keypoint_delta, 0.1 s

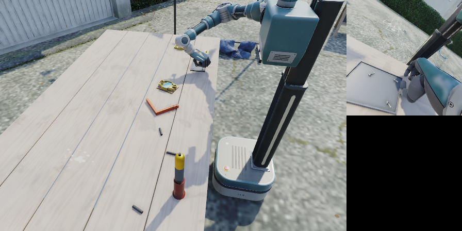R 182 747 1242, 15 98 10, 95 -12 -29, 5, tips 17 32 106, 18 62 108, 7 43 74, -10 41 66, -21 39 60. Base. Camera 1538, 0 69 73, 100 1 0

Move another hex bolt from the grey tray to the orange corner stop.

R501505500504499500496500503t500500500i500500500m500500500r500500500l500500500 B500500500
